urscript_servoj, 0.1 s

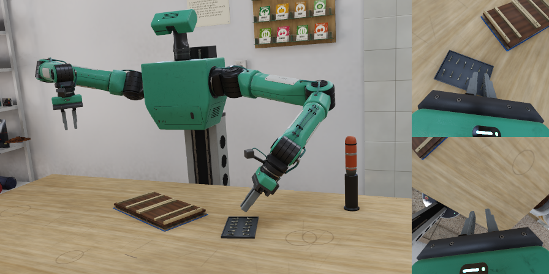R joints 120 61 -110 120 -75 88 12, 481 -291 272, -1 0 -100, 70 -71 -1, 24. L joints 66 72 -85 81 124 -55 -74, 607 472 53, 26 -57 -78, -91 -42 1, 13. Torso joints 589. Base. Camera 1797 938 528, -88 -43 -19, -42 90 -8
servoj([2.0897, 1.0604, -1.9271, 2.0909, -1.3004, 1.5400, 0.2036]) # right
rq_move(198) # right
servoj([1.1603, 1.2606, -1.4772, 1.4116, 2.1720, -0.9642, -1.2943]) # left
rq_move(224) # left
set_torso([0.589])
set_base([0.000, 0.000, 0.0000])

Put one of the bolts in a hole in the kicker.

servoj([2.0886, 1.0611, -1.9282, 2.0919, -1.3022, 1.5389, 0.2038]) # right
servoj([1.1323, 1.2370, -1.4846, 1.3045, 2.2771, -1.0017, -1.4630]) # left
set_torso([0.590])
